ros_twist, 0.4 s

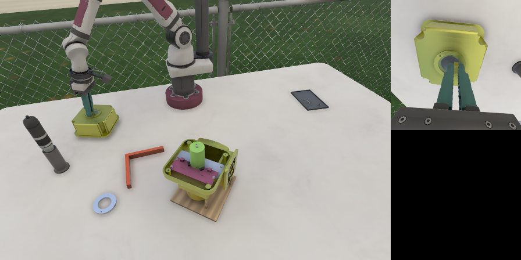R 122 -380 88, -5 -17 -98, 95 -31 0, 7. Camera 866 -125 561, -74 15 -65, 22 97 -4

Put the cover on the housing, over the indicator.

twist: {linear: {x: 0.004, y: 0.003, z: 0.010}, angular: {x: 0.02, y: 0.01, z: 0.02}}
gripper: {position: 0.000}
